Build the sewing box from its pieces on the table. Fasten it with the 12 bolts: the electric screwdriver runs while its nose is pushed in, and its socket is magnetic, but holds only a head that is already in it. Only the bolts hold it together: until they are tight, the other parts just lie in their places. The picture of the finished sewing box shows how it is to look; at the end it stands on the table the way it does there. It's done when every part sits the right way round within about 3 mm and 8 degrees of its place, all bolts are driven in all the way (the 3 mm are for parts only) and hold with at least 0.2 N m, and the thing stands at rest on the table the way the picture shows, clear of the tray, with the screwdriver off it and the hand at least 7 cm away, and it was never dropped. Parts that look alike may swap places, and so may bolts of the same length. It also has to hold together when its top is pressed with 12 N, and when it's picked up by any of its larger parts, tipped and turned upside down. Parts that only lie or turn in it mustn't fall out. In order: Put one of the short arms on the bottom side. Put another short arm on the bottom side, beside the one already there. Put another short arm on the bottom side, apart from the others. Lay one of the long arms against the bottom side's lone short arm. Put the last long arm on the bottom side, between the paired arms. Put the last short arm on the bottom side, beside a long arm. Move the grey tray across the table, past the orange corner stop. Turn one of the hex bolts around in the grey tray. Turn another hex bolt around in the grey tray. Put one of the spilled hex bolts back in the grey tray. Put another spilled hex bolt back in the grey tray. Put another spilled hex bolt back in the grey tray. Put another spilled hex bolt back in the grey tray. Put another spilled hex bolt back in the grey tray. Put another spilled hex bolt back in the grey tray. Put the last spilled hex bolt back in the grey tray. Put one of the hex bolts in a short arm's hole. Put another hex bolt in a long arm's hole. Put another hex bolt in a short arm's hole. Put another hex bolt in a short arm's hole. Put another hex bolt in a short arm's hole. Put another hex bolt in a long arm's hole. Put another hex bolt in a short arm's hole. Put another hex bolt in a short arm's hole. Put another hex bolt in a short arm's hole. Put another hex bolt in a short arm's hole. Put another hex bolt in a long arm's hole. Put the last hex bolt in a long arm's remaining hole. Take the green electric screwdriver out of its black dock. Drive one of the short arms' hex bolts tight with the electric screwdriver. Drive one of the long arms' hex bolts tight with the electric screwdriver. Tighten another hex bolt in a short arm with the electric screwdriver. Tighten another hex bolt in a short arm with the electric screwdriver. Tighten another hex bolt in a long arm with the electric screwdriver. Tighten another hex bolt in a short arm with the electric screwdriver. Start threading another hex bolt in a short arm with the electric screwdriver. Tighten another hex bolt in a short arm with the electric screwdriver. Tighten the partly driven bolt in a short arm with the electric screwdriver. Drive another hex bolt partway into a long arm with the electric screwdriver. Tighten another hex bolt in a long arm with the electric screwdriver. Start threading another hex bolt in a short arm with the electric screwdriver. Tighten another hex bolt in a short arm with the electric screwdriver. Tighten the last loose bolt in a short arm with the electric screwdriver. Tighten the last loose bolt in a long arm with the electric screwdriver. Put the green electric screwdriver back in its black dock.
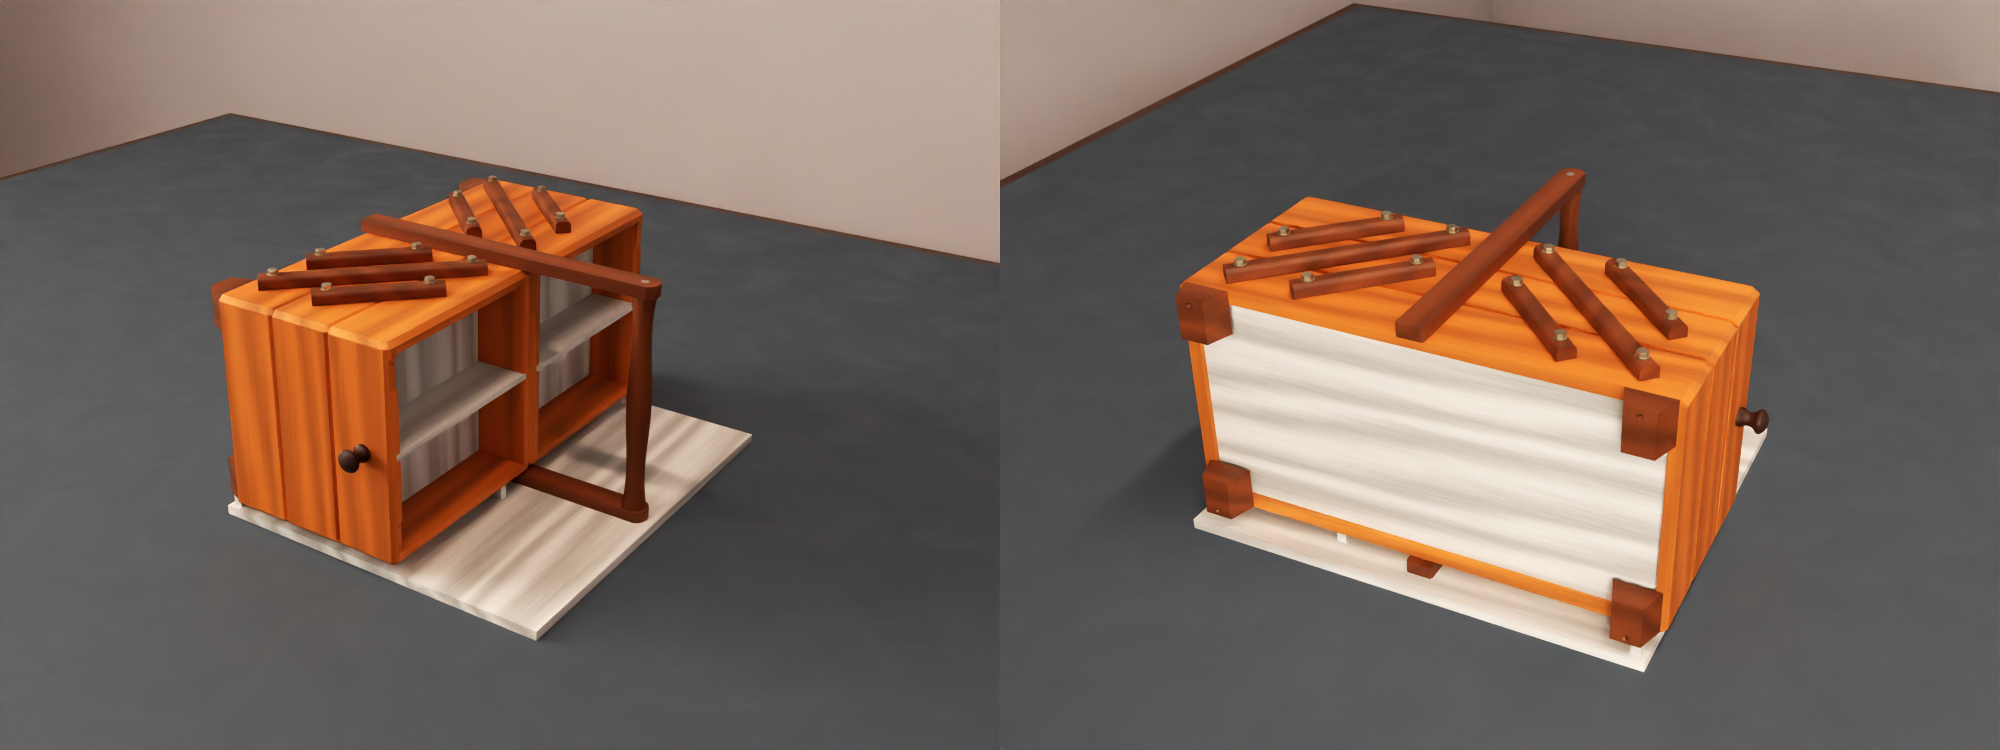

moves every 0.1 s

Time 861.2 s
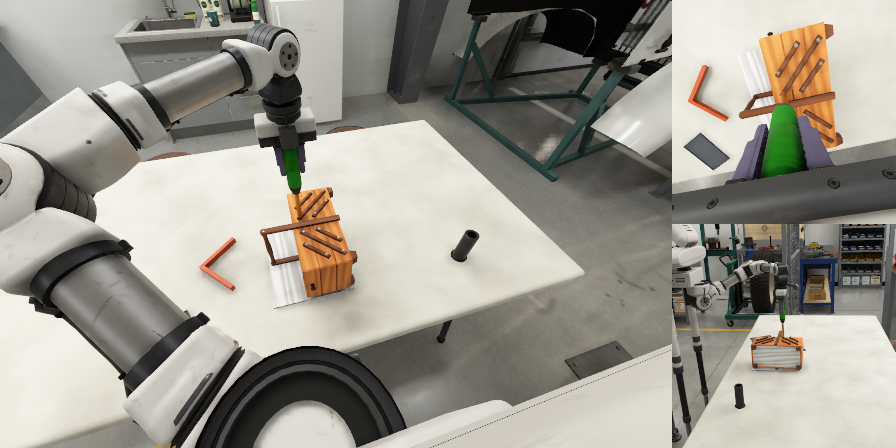C549 R477590370500600501597500526032e427542295 E484549

hold
hold
hold
hold
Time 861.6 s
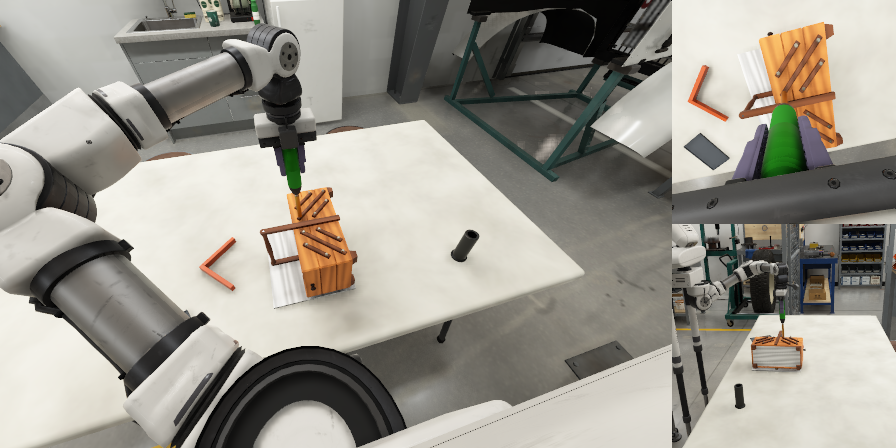C549 R477590370500600501597500526032e427542295 E484549

hold
R500506500
hold
hold
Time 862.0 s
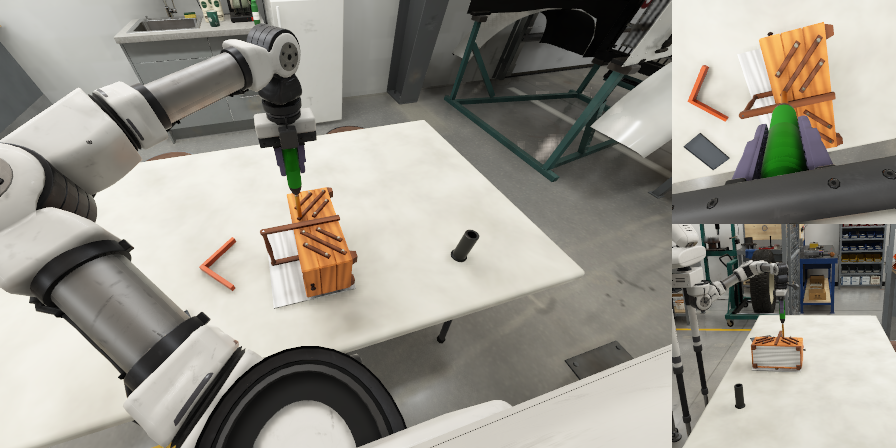C549 R477590370500600501597500526032e427542296 E484549

hold
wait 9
Re505484495
hold
R500505499
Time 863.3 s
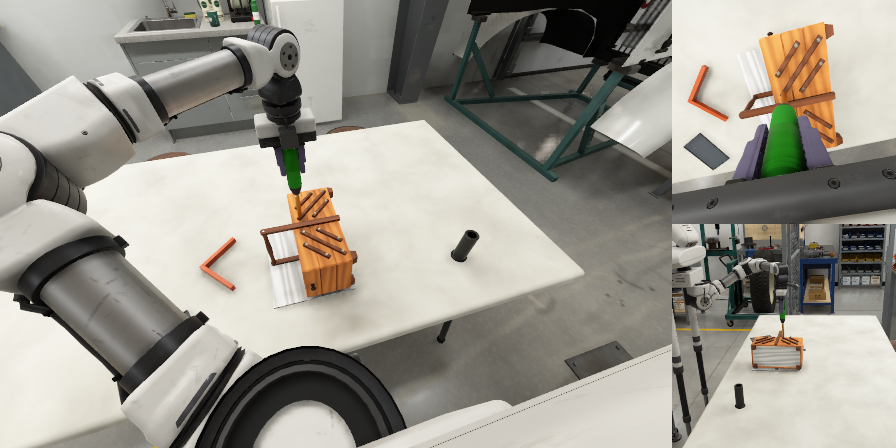C549 R477590370500600501597499526032e428538294 E484549

hold
hold
hold
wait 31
R499504500
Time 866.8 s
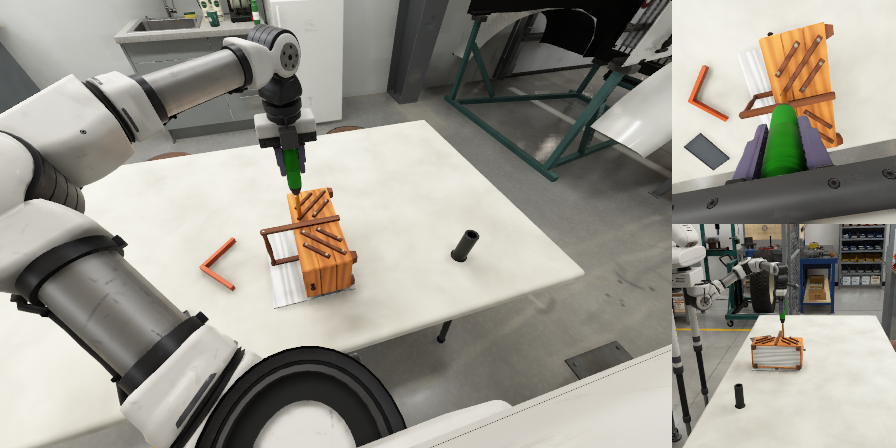C549 R477590370500600501597500526032e428538294 E484549

R499501500e498506502
R499497499e497509504
R499492499e497509504
R499488499
